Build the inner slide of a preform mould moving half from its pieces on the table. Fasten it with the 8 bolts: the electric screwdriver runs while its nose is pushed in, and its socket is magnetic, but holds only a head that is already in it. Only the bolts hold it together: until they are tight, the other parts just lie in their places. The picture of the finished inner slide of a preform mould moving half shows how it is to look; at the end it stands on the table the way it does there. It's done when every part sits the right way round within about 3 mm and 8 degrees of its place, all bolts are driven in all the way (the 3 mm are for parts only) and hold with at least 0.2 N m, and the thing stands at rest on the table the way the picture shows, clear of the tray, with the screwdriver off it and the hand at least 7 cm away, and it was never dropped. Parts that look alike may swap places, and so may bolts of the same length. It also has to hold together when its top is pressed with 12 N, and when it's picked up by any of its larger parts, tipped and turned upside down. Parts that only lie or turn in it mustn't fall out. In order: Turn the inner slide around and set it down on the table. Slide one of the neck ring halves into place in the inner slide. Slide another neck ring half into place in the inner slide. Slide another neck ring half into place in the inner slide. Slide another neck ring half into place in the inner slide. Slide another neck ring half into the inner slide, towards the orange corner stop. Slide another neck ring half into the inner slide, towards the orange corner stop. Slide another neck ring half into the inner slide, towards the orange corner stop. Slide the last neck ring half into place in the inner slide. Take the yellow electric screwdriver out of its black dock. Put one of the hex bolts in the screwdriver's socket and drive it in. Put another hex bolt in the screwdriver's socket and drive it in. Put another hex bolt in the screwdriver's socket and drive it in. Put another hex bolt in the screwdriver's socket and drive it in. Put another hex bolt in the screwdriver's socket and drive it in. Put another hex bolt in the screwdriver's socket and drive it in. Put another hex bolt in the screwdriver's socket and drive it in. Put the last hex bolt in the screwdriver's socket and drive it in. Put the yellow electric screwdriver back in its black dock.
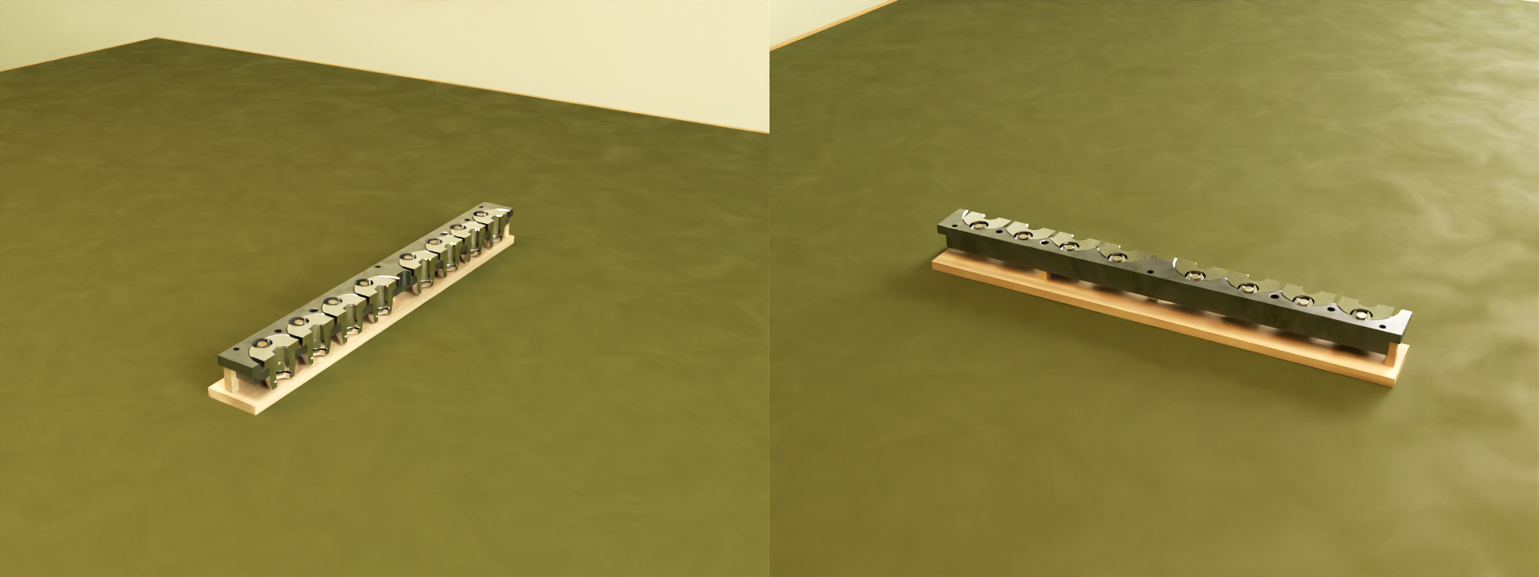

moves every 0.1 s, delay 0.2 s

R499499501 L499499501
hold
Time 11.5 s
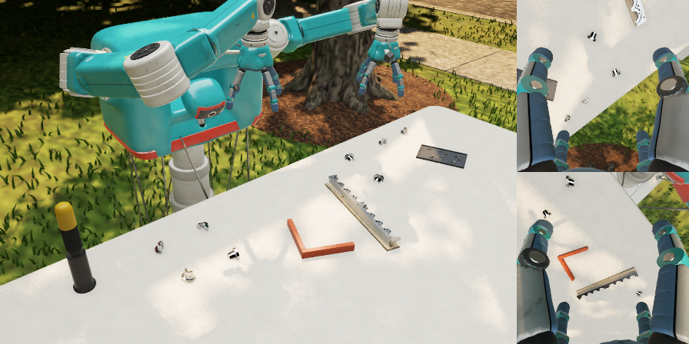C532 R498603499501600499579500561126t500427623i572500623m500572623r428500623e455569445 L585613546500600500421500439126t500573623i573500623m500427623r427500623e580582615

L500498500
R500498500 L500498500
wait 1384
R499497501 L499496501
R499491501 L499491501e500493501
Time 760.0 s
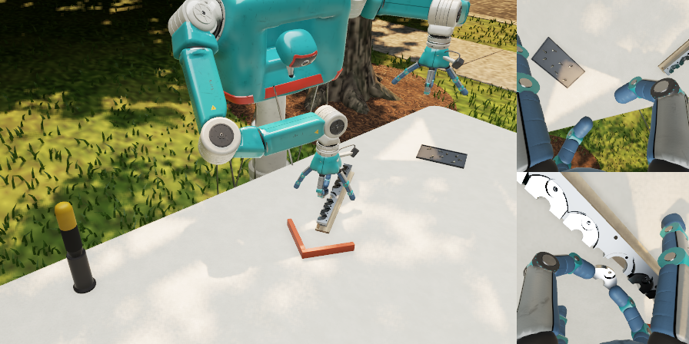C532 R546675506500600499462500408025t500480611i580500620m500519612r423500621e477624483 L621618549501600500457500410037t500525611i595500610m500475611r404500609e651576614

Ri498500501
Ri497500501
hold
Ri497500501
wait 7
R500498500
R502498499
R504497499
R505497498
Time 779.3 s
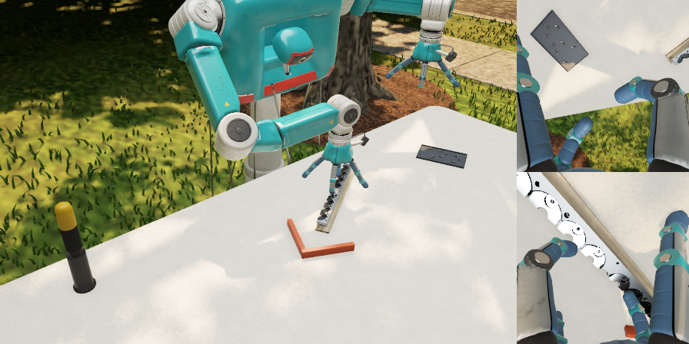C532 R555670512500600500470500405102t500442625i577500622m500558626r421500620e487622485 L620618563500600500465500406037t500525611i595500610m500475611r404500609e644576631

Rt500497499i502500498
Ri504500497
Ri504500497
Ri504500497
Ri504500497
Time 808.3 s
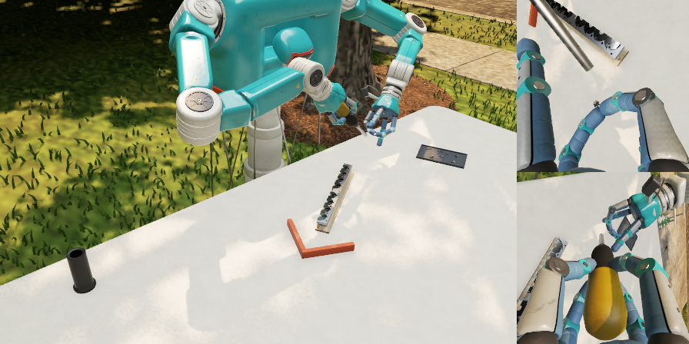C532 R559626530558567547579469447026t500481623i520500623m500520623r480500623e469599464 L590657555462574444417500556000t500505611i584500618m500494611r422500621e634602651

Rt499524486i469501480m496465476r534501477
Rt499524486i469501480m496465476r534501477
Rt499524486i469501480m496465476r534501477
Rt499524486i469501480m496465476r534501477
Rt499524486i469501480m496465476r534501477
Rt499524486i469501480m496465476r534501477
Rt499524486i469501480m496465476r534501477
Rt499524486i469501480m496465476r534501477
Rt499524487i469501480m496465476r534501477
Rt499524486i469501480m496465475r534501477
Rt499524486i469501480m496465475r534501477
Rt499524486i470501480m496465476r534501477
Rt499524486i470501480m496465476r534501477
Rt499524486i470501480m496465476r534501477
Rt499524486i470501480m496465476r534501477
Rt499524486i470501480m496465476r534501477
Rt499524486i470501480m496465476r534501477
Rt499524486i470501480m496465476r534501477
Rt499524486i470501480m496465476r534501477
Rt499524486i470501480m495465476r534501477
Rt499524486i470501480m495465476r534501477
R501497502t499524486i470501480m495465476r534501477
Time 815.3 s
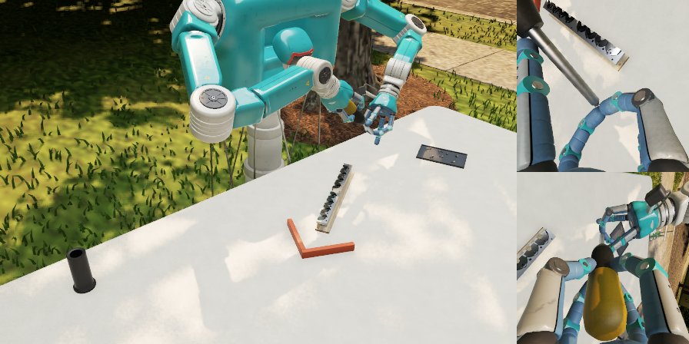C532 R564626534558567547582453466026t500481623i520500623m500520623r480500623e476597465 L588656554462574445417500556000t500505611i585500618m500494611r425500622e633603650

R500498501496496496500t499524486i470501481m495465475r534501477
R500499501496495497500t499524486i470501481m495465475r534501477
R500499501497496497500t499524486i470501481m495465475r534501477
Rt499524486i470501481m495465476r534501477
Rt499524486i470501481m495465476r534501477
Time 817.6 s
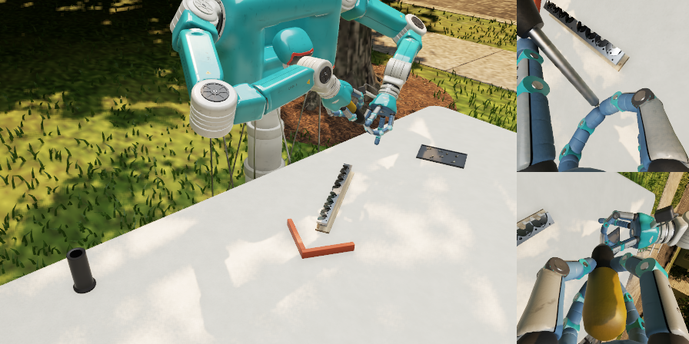C532 R564626534557567547579439491026t500481623i520500622m500520623r480500623e477594464 L588655554462574444417500556000t500505611i585500618m500494611r425500622e633603650

R500498501496495496500t499524486i471501481m494465476r534501477
R500498501496496497500t499524486i471501481m494465475r534501477
R499498501496496497500t499524486i471501481m494465475r534501477
R499498501496495496500t499524486i471501481m494465475r534501477
R500498500496495496500t499524486i471501482m494465476r534501477
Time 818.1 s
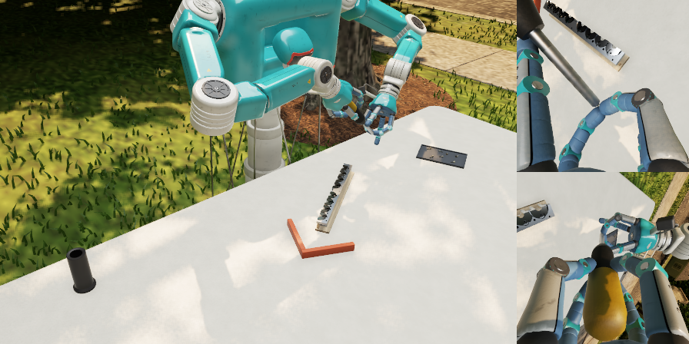C532 R564626534558567547575434502026t500481623i520500622m500520623r480500623e478592463 L588656554462574444417500556000t500505611i585500618m500494611r425500622e633603650

R500498500497496497500t499524486i471501481m494465476r534501477
Rt499524486i471501482m494465476r534501477
R500498501t499524486i471501481m494465475r534501477
Rt499524486i471501481m494465475r534501477
Rt499524486i471501482m494465476r534501477
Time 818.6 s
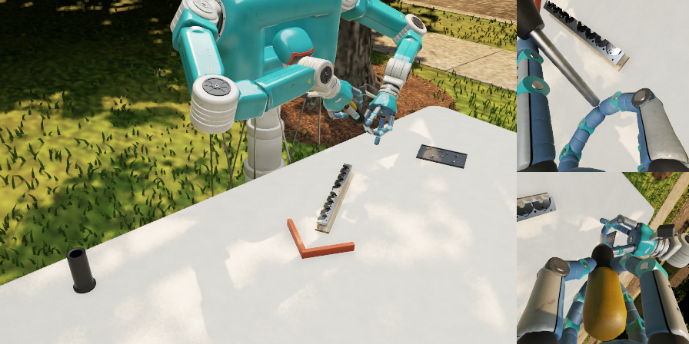C532 R564626534558567547571431511026t500481623i520500622m500520623r480500623e478591463 L588656554462574444417500556000t500505611i585500618m500494611r425500622e633603650

Rt499524486i471501482m494465476r534501477
Rt499524486i471501482m494465476r534501477
Rt499524486i471501481m494465475r534501477
Rt499524486i471501482m494465476r534501477
Rt499524486i471501482m494465476r534501477
Rt499524486i471501482m494465476r534501477 L499499500t500491492m500513490
Rt499524486i471501482m494465476r534501477 Lt500498499m500503499
Rt499524486i471501482m494465475r534501477 Lt500501500m500499500
Rt499524486i471501482m494465475r534501477 Lt500503500m500497500
Rt499524486i471501482m494465475r534501477 Lt500504500m500496500
Rt499524486i471501482m494465475r534501477 Lt500507500i502500499m500493500r496500498
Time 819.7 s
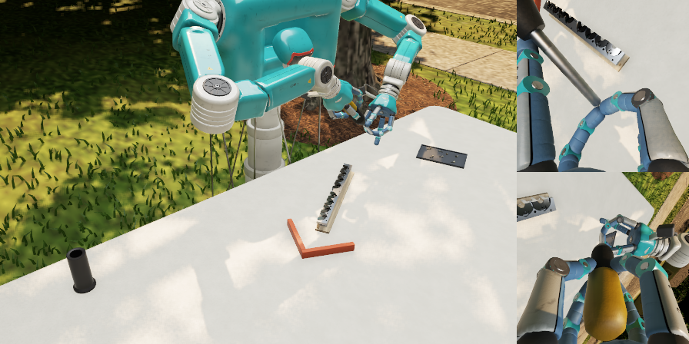C532 R564626534557567547572431511026t500481623i520500622m500520623r480500623e478592463 L588656554462574444417500556000t500506611i585500618m500493611r425500622e633603650

Rt499524486i471501482m494465475r534501477 Lt500506500i505500496r489500494
Rt499524486i471501482m494465476r534501477 Li507500494m500496500r488500494
Rt499524486i471501482m494465476r534501477 Li506500496r489500493
Rt499524486i471501482m494465475r534501477 Li506500495r489500493
Rt499524486i471501482m494465475r534501477 Li512500490r491500493
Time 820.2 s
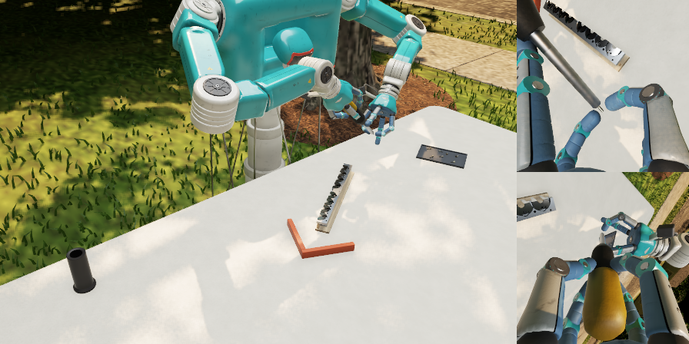C532 R564626534558567547571431511026t500481623i520500622m500520623r480500623e478592463 L588656554462574444417500556013t500513611i587500616m500487611r413500616e633603650

Rt499524486i471501482m494465476r534501477 Li508500493
Rt499524486i471501482m494465476r534501477 Li507500493
Rt499524486i471501482m494465476r534501477 Li504500496r498500498
Rt499524486i471501482m494465476r534501477
Rt499524486i471501482m494465475r534501477 Li502500499
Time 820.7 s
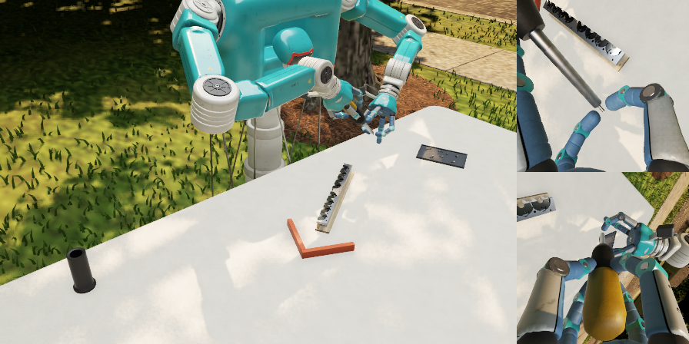C532 R564626534557567548571431511026t500481623i520500622m500520623r480500623e478592463 L588656554462574445417500556013t500513611i596500608m500487611r405500609e633603650

Rt499524486i471501482m494465475r534501477 Li501500499
Rt499524486i471501482m494465476r534501477 Li501500499
Rt499524486i471501482m494465476r534501477 Li501500500
Rt499524486i471501482m494465475r534501477
Rt499524486i471501482m494465475r534501477
Rt499524486i471501482m494465475r534501477 Li501500499
Rt499524486i471501482m494465475r534501477
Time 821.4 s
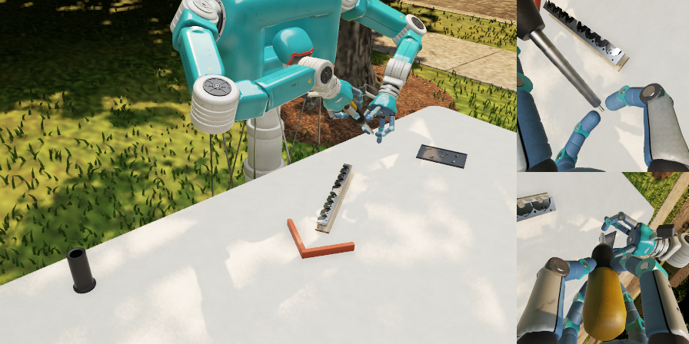C532 R564626534557567548571431511026t500481623i520500622m500520623r480500623e478592463 L588656554462574445417500556013t500513611i598500607m500487611r404500608e633603650

Rt499524486i471501482m494465475r534501477
Rt499524486i471501482m494465475r534501477
Rt499524486i472501482m494465476r534501477
Rt499524486i472501482m494465475r534501477 Li500500499
Rt499524486i472501482m494465475r534501477 Li499500500
Rt499524486i472501482m494465475r534501477
Rt499524486i472501482m494465475r534501477 Li499500500
Rt499524486i472501482m494465475r534501477 Li501500499
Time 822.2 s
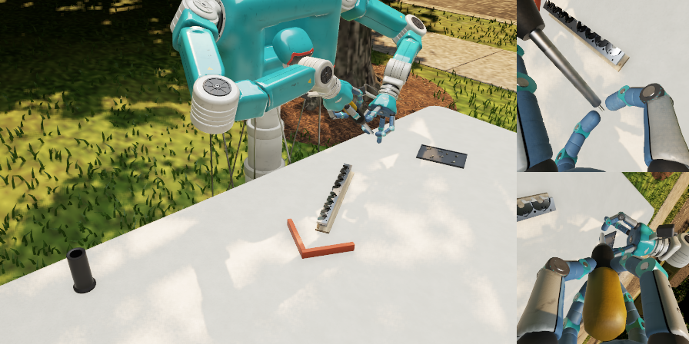C532 R564626534557567547571431511026t500481623i520500622m500520623r480500623e478592463 L588656554462574444417500556013t500513611i597500608m500487611r404500608e633603650

Rt499524486i472501482m494465475r534501477
Rt499524486i472501482m494465475r534501477
Rt499524486i472501482m494465475r534501477 Li503500497
Rt499524486i472501482m494465475r534501477 Li503500497
Rt499524486i472501482m494465475r534501477 Li503500496
Rt499524486i472501482m494465475r534501477
Rt499524486i472501482m494465475r534501477 Li503500496
Rt499524486i472501482m494465475r534501477 Li503500496
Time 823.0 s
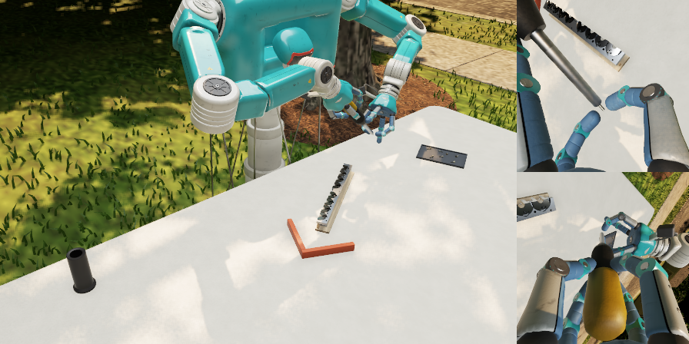C532 R564626534557567547572431511026t500481623i520500622m500520623r480500623e478592463 L588656554462574444417500556013t500513611i595500609m500487611r404500608e633603650

Rt499524486i472501482m494465475r534501477 Li503500496
Rt499524486i472501482m494465475r534501477 Li503500496
Rt499524486i472501483m494465476r534501477 Li503500495
Rt499524486i472501483m494465476r534501477 Li504500495
Rt499524486i472501483m494465476r534501477 Li505500494
Rt499524486i472501483m494465476r534501477 Li505500493
Rt499524486i472501483m494465476r534501477 Li506500493
Rt499524486i472501483m494465476r534501477 Li506500492
Rt499524486i472501483m494465476r534501477 Li506500492
Rt499524486i472501483m494465476r534501477 Li505500492
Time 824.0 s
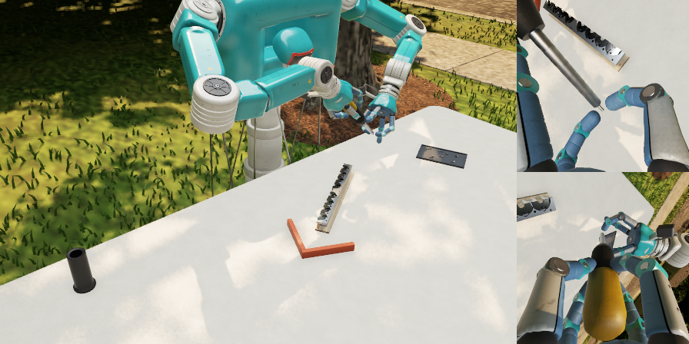C532 R564626534557567548571431511026t500481623i520500622m500520623r480500623e478592463 L588656554462574445417500556013t500513611i597500608m500487611r404500608e633603650

Rt499524486i472501483m494465476r534501477 Li506500492
Rt499524486i472501483m494465476r534501477 Li506500492
Rt499524486i472501483m494465476r534501477 Li505500492
Rt499524486i472501483m493465476r534501477 Li501500498
Rt499524486i472501483m493465476r534501477 Li498500503
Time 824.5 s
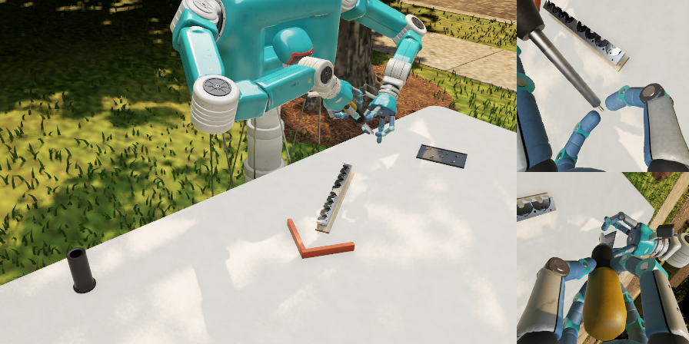C532 R564626534557567547571431511026t500481623i520500623m500520623r480500623e478592463 L588656554462574445417500556013t500513611i601500604m500487611r404500608e633603650

Rt499524486i472501483m493465476r534501477 Li497500504
Rt499524486i472501483m493465475r534501477 Li497500503
Rt499524486i472501483m493465475r534501477 Li496500504
Rt499524486i472501483m493465475r534501477
Rt499524486i472501483m493465475r534501477 Li498500502
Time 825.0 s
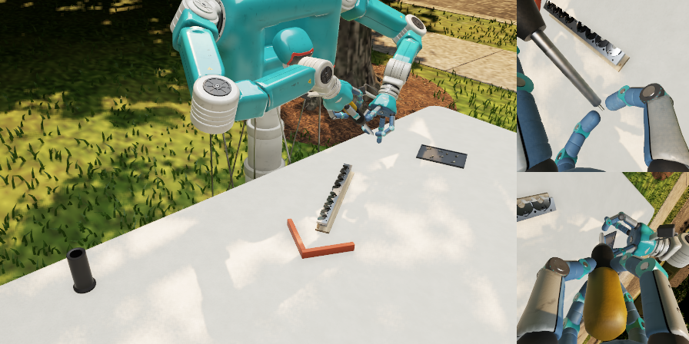C532 R564626534557567547572431511026t500481623i520500623m500520623r480500623e478592463 L588656554462574444417500556013t500513611i598500607m500487611r404500608e633603650

Rt499524486i472501483m493465475r534501477 Li498500501
Rt499524486i472501483m493465475r534501477 Li498500501
Rt499524486i472501483m493465475r534501477 Li499500500
Rt499524486i472501483m493465475r534501477
Rt499524486i472501483m493465475r534501477 Li501500499
Rt499524486i472501483m493465475r534501477 Li502500499
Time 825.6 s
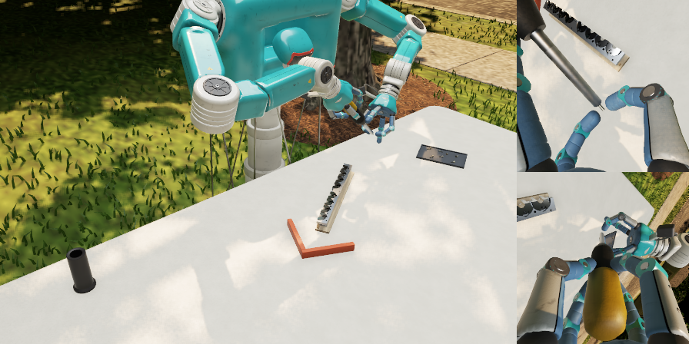C532 R564626534557567547571431511026t500481623i520500622m500520623r480500623e478592463 L588656554462574444417500556013t500513611i595500609m500487611r404500608e633603650

Rt499524486i472501483m493465475r534501477 Li502500498
Rt499524486i472501483m493465476r534501477 Li501500499
Rt499524486i472501483m493465476r534501477 Li500500501
Rt499524486i472501483m493465475r534501477 Li501500500
Rt499524486i472501483m493465475r534501477
Rt498524486i472501483m493465475r534501477 Li499500501
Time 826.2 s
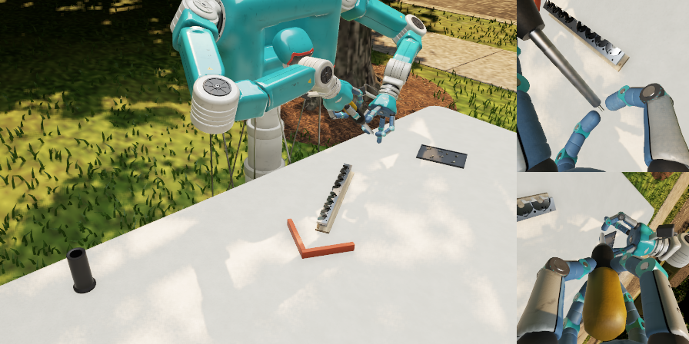C532 R564626534557567548571431511026t500481623i520500622m500520623r480500623e478592463 L588656554462574445417500556013t500513611i596500608m500487611r404500608e633603650

Rt498524486i472501483m493465475r534501477 Li499500501
Rt498524486i472501483m493465475r534501477
Rt498524486i472501483m493465475r534501477
Rt498524486i472501483m493465475r534501477
Rt498524486i472501483m493465475r534501477 Li501500499
Rt498524486i472501483m493465475r534501477
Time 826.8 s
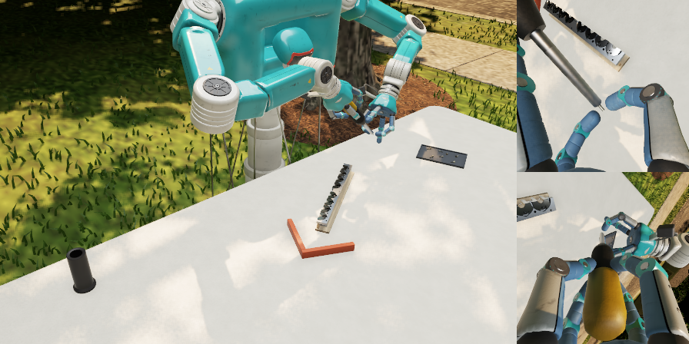C532 R564626534557567547572431511026t500481623i520500622m500520623r480500623e478592463 L588656554462574444417500556013t500513611i596500609m500487611r404500608e633603650

Rt498524486i472501483m493465475r534501477
Rt498524486i472501483m493465475r534501477
Rt498524486i472501483m493465475r534501477
Rt498524486i472501483m493465475r534501477
Rt498524486i472501483m493465475r534501477
Rt498524486i472501483m493465475r534501477
Rt498524486i472501483m493465475r534501477
Rt498524486i472501483m493465475r534501477 Li501500499
Rt498524486i472501483m493465475r534501477
Rt498524486i472501483m493465475r534501477
Rt498524486i472501483m493465475r534501477
Rt498524486i472501483m493465475r534501477
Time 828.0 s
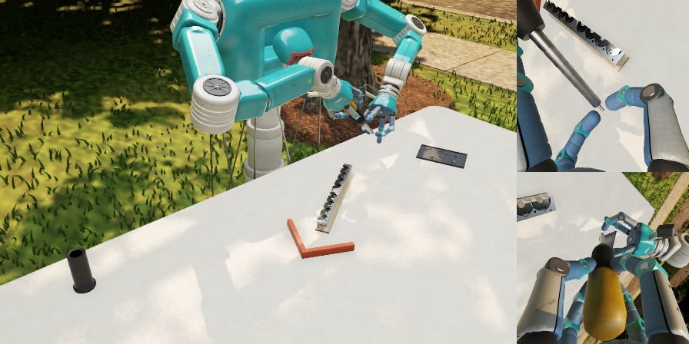C532 R564626534557567548571431511026t500481623i520500622m500520623r480500623e478592463 L588656554462574445417500556013t500513611i596500608m500487611r404500608e633603650

Rt498524486i472501483m493465475r534501477
Rt498524486i473501483m493465475r534501477
Rt498524486i473501483m493465475r534501477
Rt498524486i473501483m493465475r534501477
Rt498524486i473501483m493465475r534501477
Rt498524486i473501483m493465475r534501477
Rt498524485i473501483m493465475r534501476
Rt498524485i473501483m493465475r534501476
Rt498524486i473501483m493465475r534501477
Rt498524486i473501483m493465476r534501477
Rt498524486i473501483m493465476r534501477
Rt498524486i473501483m493465476r534501477
Rt498524486i473501483m493465476r534501477
Rt498524486i473501483m493465476r534501477
Rt498524486i473501484m493465476r534501477
Rt498524486i473501484m493465476r534501477
Rt498524486i473501484m493465476r534501477
Rt498524486i473501483m493465475r534501477
Rt498524486i473501483m493465475r534501477
Rt498524486i473501483m493465476r534501477
Rt498524486i473501483m493465476r534501477
Rt498524486i473501484m493465476r534501477
Rt498524486i473501484m493465476r534501477
Rt498524486i473501484m493465476r534501477
Rt498524486i473501483m493465475r534501477
Rt498524486i473501483m493465475r534501477
Rt498524486i473501484m493465476r534501477
Rt498524486i473501484m493465476r534501477
Rt498524486i473501484m493465476r534501477
Rt498524486i473501483m493465475r534501477
Rt498524486i473501483m493465475r534501477
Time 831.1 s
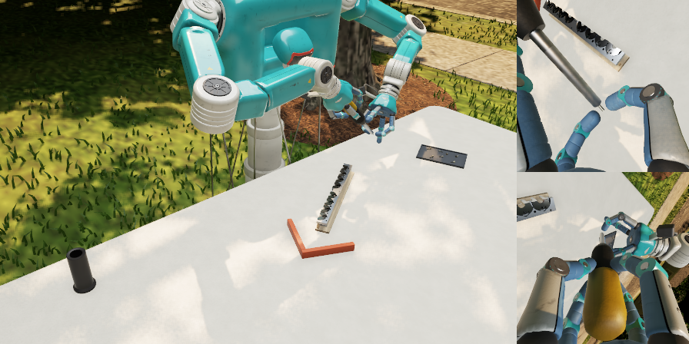C532 R564626534557567548571431511026t500481623i520500622m500520623r481500623e478592463 L588656554462574445417500556013t500513611i596500608m500487611r404500608e633603650

Rt498524486i473501484m493465476r534501477
Rt498524486i473501484m493465476r534501477
Rt498524486i473501484m493465476r534501477
Rt498524486i473501483m493465475r534501477
Rt498524486i473501483m493465475r534501477
Rt498524486i473501484m493465476r534501477
Rt498524486i473501484m493465476r534501477 Li500500501
Rt498524486i473501484m493465476r534501477
Rt498524486i473501483m493465475r534501477
Rt498524486i473501483m493465475r534501477
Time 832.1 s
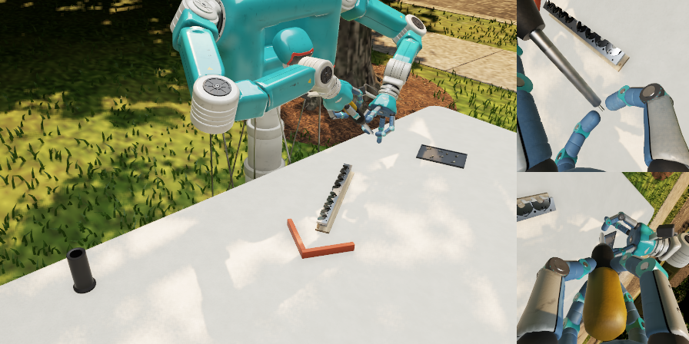C532 R564626534557567548571431511026t500481623i520500623m500520623r481500623e478592463 L588656554462574445417500556013t500513611i597500608m500487611r404500608e633603650

Rt498524486i473501483m493465475r534501477 Li499500501
Rt498524486i473501484m493465476r534501477 Li499500501
Rt498524486i473501484m492465476r534501477
Rt498524486i473501483m492465475r534501477
Rt498524486i473501483m493465475r534501477
Rt498524486i473501483m492465475r534501477 Li501500500
Rt498524486i473501484m492465476r534501477
Rt498524486i473501484m492465476r534501477 Li501500499
Rt498524486i473501483m492465475r534501477
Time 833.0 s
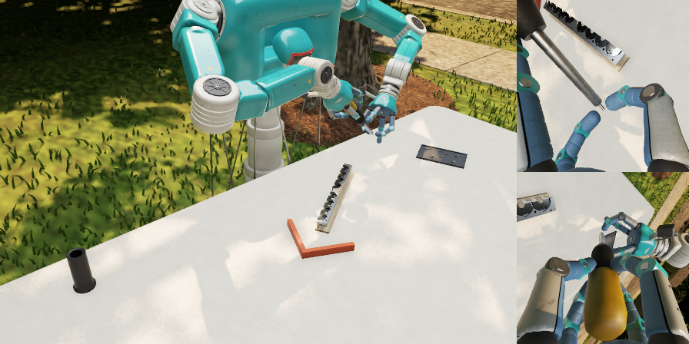C532 R564626534557567547572431511026t500481623i520500623m500520623r481500623e478592463 L588656554462574444417500556013t500513611i595500610m500487611r404500608e633603650

R498496500t498524486i473501484m492465475r534501477 L501497501
R495494500t498524486i473501483m492465475r534501477 L507496504
R493493500t498524486i473501484m492465476r534501477 L513494506i504500497
R493492500499499501500t498524486i473501484m492465476r534501477 L517492507i503500497
R494492500497498503500t498524486i473501483m492465475r534501477 L519491507i502500498
R496492500495498504500t498524486i473501483m492465475r534501477 L517491507
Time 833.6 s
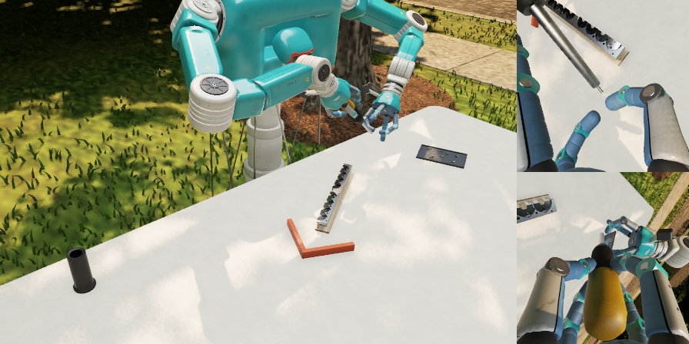C532 R562624533557567547572431511026t500481623i520500623m500520623r481500623e476590462 L593654556462574444417500556013t500513611i596500609m500487611r404500608e635598653

R499494501494497506500t498524486i473501483m492465475r534501477 L516493507502498501500
R504495502491495510500t498524486i473501483m492465475r534501477 L520495507506494502500
R510497503487494514500t498524486i473501483m492465475r534501477 L524498507509491503500
R513498504486493515500t498524486i473501483m492465475r534501477 L523501506511488504500
R513498504487492515500t498524486i473501484m492465476r534501477 L521504505512486505500
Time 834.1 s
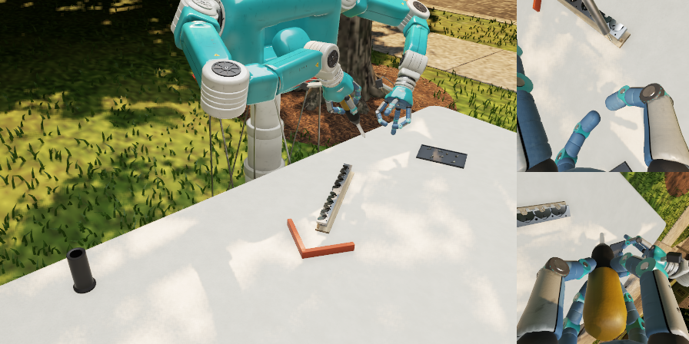C532 R563623534542582539580447526026t500481623i520500622m500520623r481500623e488580463 L604652560464577448413493549013t500513611i597500608m500487611r404500608e636590656

R512498504488492515500t498524486i473501484m492465476r534501477 L521506504514483505500
R513498504488492515500t498524486i473501484m492465476r534501477 L524508504517479505500
R514499504488492515500t498524486i473501484m492465476r534501477 L529509506520474505500
R513500504489492515500t498524486i473501484m492465476r534501477 L533510507522469504500
R511502503491493514500t498524486i473501484m492465476r534501477 L535510507522467503500
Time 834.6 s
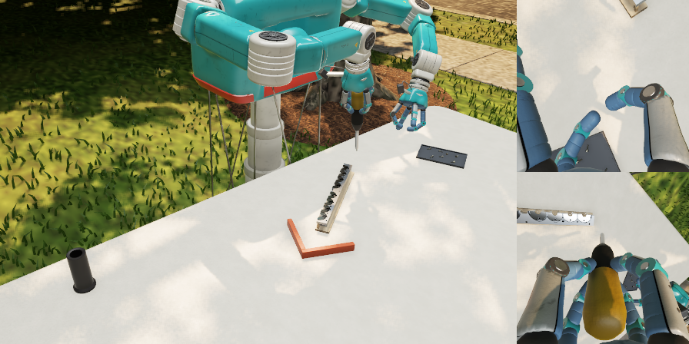C532 R570624535511597522585480548026t500481623i520500623m500520623r481500623e511569475 L617656562473588460404475511013t500513611i597500608m500487611r404500608e638589653

R509504503492494512500t498524486i473501484m492465476r534501477 L536511506520466501500m500501500
R507505502493495510500t498524486i473501484m492465476r534501477 L536511506519465500500
R505505502495496508500t498524486i473501484m492465476r534501477 L536511506518464498500
R503504501t498524486i473501484m492465476r534501477 L534511505517465496500
R501504501499499501500t498524486i473502484m492465476r534501477 L531512504515467495500
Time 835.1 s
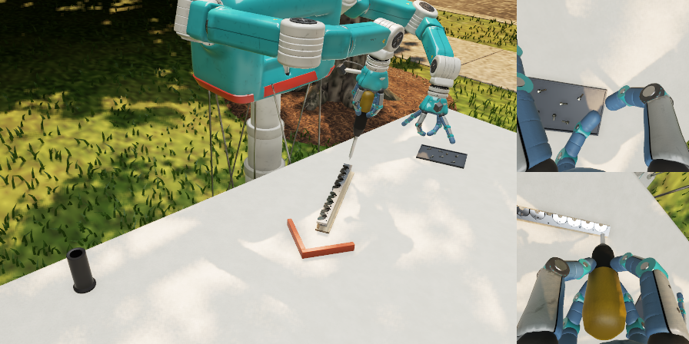C532 R574628536487599508581506558026t500481623i520500623m500520623r481500623e524567488 L637664566489598484421481442012t500513611i597500608m500487611r404500608e640591644

R499505501t498524486i473502484m492465476r534501477 L525515504511474495500
R499505501t498524486i473502484m492465476r534501477 L518518503507482496500
R499504501t498524486i473502484m492465476r534501477 L509518503503490497500
R499503500t498524486i473502484m492465476r534501477 L503516501501496498500
R499502501t498524486i473502484m492465476r534501477 L500512500
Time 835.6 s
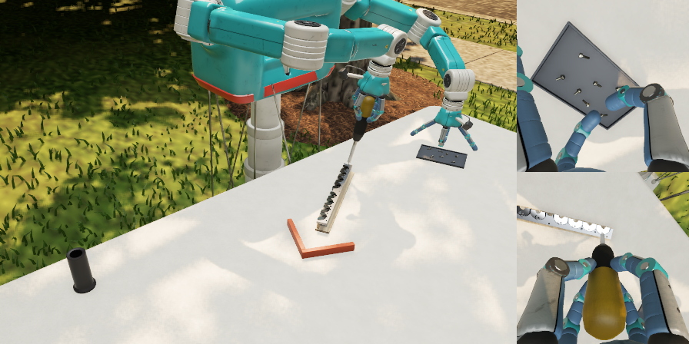C532 R575632536486599507580507559026t500481623i520500623m500520623r481500623e525569489 L650673568499600499451499413012t500513611i597500608m500487611r404500608e639596636

R499500501t498524486i473502484m492465476r534501477 L499507500
Rt498523486i473502484m492465476r534501477
Rt498523486i473502484m492465476r534501477
Rt498523486i473502484m492465476r534501477 L499498500
Rt498524486i473502484m492465476r534501477
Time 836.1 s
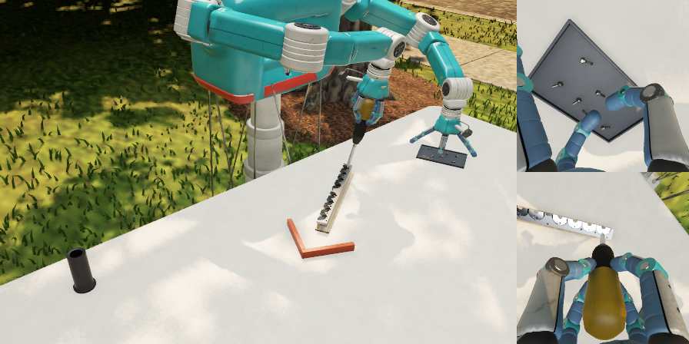C532 R574633536486599507581507559026t500481623i520500623m500520623r481500623e525570489 L650677568500600500452500412012t500513611i597500608m500487611r404500608e639598635

Rt498524486i473502484m492465476r534501477
Rt498523486i473502484m492465476r534501477
Rt498523486i473502484m492465476r534501477
Rt498523486i473502484m492465476r534501477
Rt498523486i473502484m492465476r534501477
Rt498523486i473502484m492465476r534501477
Rt498523486i473502484m492465476r534501477
Rt498523486i473502484m492465476r534501477
Rt498523486i473502484m492465476r534501477
Rt498523486i473502484m492465476r534501477
Rt498523486i473502484m492465476r534501477
Rt498523486i473502484m492465476r534501477
Rt498523486i473502484m492465476r534501477
R499498501t498523486i473502484m492465476r534501477
R498499501t498523486i473502484m492465476r534501477
R497500501t498523486i473502484m492465476r534501477
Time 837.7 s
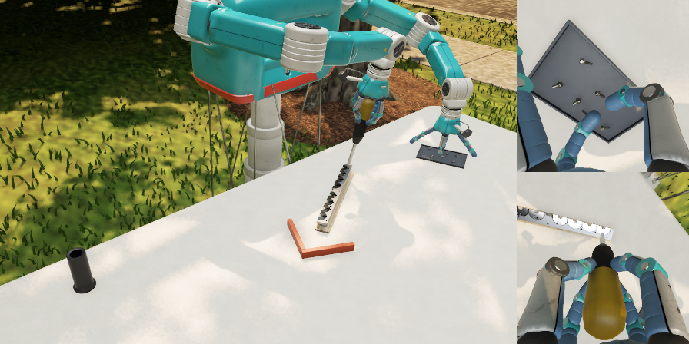C532 R574633536486599507581507559026t500481623i520500623m500520623r481500623e525570489 L650677567500600500452500412012t500513611i597500608m500487611r404500608e639598635

R498501501t498523486i473502484m492465476r534501477
R499501501t498523486i473502484m492465476r534501477
R499500501t498523486i473502484m492465476r534501477e501498501
R499499500t498523486i473502484m492465476r534501477
R500499500t498523486i473502484m492465476r534502477
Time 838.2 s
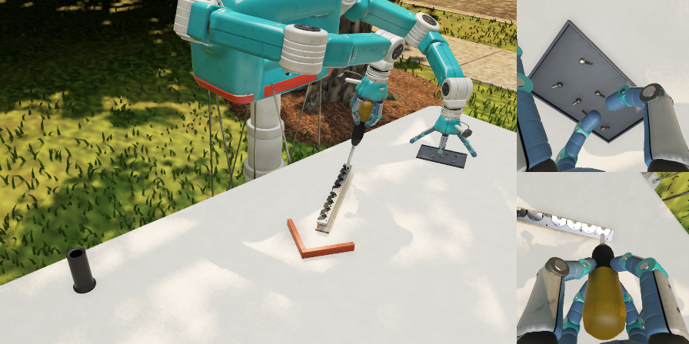C532 R574635536486599507581507559026t500481623i520500623m500520623r481500623e524570489 L650677567500600500452500412012t500513611i597500608m500487611r404500608e639598635

R500500500t498523486i473502484m492465476r534502477
R500500501t498523486i473502484m492465476r534502477
R501500501t498523486i473502484m492465476r534502477
R501499500t498523486i473502484m492465476r534502477
R501499500t498523487i473502484m492465476r534502477
